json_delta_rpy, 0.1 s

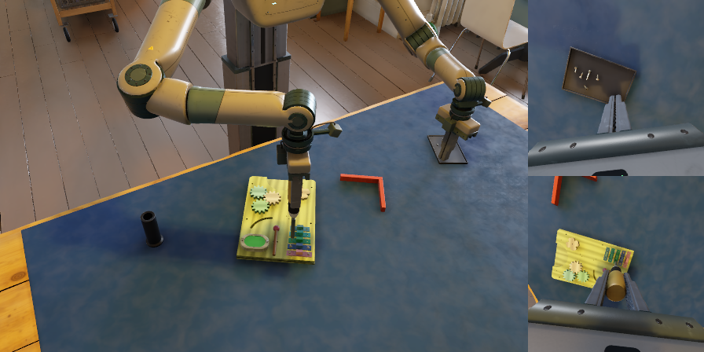R 592 -261 955, 1 1 -100, 90 -44 1, 34. L 531 369 780, 0 -1 -100, 100 -1 0, 2. Base. Camera 1206 -673 1736, -64 34 -69, 47 88 0

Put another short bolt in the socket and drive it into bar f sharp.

{"right": {"grip": 0.00}, "left": {"position": {"x": -0.4, "y": 2.5, "z": 0.5}, "rotation": {"roll": 0.2, "pitch": 0.4, "yaw": -4.2}, "grip": 0.00}}
